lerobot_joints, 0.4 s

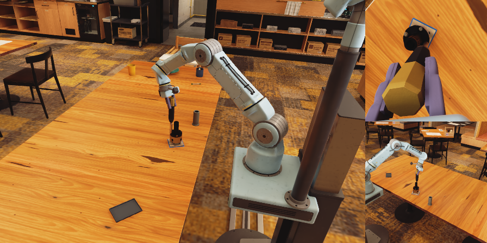R joints 24 47 -6 78 -22 91 -30, 542 -247 244, -32 17 -93, 48 88 0, 30. Torso joints 576. Base. Camera 219 992 881, 17 -85 -49, -97 -22 4
{"j1.pos": 23.7, "j2.pos": 47.2, "j3.pos": -6.3, "j4.pos": 77.6, "j5.pos": -22.5, "j6.pos": 91.4, "j7.pos": -29.7, "grip.pos": 41, "t1.pos": 575.9, "forward.pos": 0.0, "left.pos": 0.0, "turn_left.pos": 0.0}

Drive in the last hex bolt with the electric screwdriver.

{"j1.pos": 23.5, "j2.pos": 45.2, "j3.pos": -6.5, "j4.pos": 77.8, "j5.pos": -23.5, "j6.pos": 93.3, "j7.pos": -30.3, "grip.pos": 28, "t1.pos": 576.0, "forward.pos": 0.0, "left.pos": 0.0, "turn_left.pos": 0.0}
